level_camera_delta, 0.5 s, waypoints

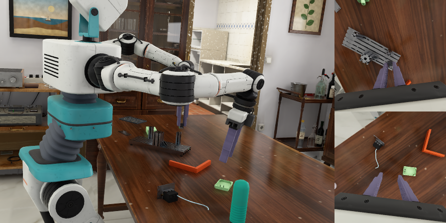R 221 370 1089, -18 98 10, 43 -1 90, 53. L 95 392 1570, 0 100 1, 98 0 20, 17. Base. Camera 1292, 2 21 98, 100 -7 0

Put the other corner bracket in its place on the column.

R519515438489500480497 L528537509498427500483 B500500500
